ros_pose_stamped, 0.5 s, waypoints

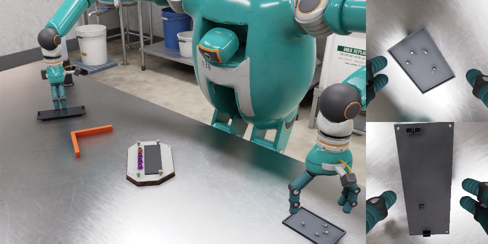R 416 -485 43, 0 0 -100, 54 84 0, 75, tips 0 -45 145, 12 48 147, -12 47 147. L 384 445 84, 0 1 -100, 73 -68 -1, 92, tips 0 55 146, 12 -53 147, -12 -54 146. Base. Camera 1029 642 608, -66 -59 -47, -66 75 -1
right_pose: {position: {x: 0.4157, y: -0.4847, z: 0.0426}, orientation: {x: -0.279, y: -0.960, z: -0.002, w: 0.003}}
right_gripper: {position: 0.0751}
right_thumb: {thumb_x: 0.0000, thumb_y: -0.0448, thumb_z: 0.1455}
right_index: {index_x: 0.0115, index_y: 0.0478, index_z: 0.1466}
right_middle: {middle_x: -0.0115, middle_y: 0.0470, middle_z: 0.1466}
left_pose: {position: {x: 0.3839, y: 0.4446, z: 0.0836}, orientation: {x: -0.916, y: -0.401, z: -0.001, w: 0.004}}
left_gripper: {position: 0.0919}
left_thumb: {thumb_x: 0.0000, thumb_y: 0.0552, thumb_z: 0.1457}
left_index: {index_x: 0.0115, index_y: -0.0533, index_z: 0.1469}
left_middle: {middle_x: -0.0115, middle_y: -0.0542, middle_z: 0.1464}
base: {forward: 0.0000, left: 0.0000, turn_left: 0.000}

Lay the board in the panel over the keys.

right_pose: {position: {x: 0.4184, y: -0.4872, z: 0.0323}, orientation: {x: -0.279, y: -0.960, z: -0.001, w: 0.002}}
right_gripper: {position: 0.0819}
right_thumb: {thumb_x: 0.0000, thumb_y: -0.0502, thumb_z: 0.1454}
right_index: {index_x: 0.0115, index_y: 0.0487, index_z: 0.1466}
right_middle: {middle_x: -0.0115, middle_y: 0.0490, middle_z: 0.1466}
left_pose: {position: {x: 0.3838, y: 0.4448, z: 0.0836}, orientation: {x: -0.916, y: -0.401, z: -0.001, w: 0.004}}
left_gripper: {position: 0.0921}
left_thumb: {thumb_x: 0.0000, thumb_y: 0.0555, thumb_z: 0.1457}
left_index: {index_x: 0.0115, index_y: -0.0537, index_z: 0.1469}
left_middle: {middle_x: -0.0115, middle_y: -0.0538, middle_z: 0.1471}
